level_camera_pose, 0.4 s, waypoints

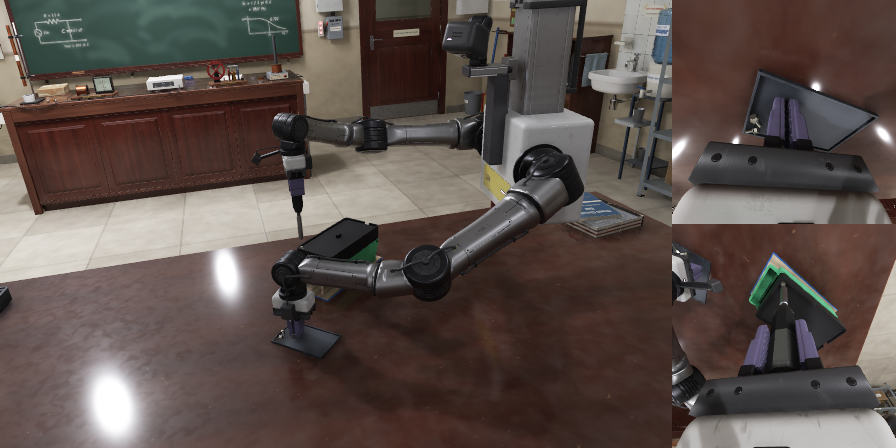R -138 481 1332, 0 100 0, -20 0 98, 29. L -144 763 1070, 0 100 -1, 95 0 -31, 4. Base. Camera 779, -2 41 91, 100 6 0
R466620583500600500480500598029 L464691518500600499595500469004 B500500500

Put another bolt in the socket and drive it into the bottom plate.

R468615581500600501480499598000 L464682518499600499595501469006
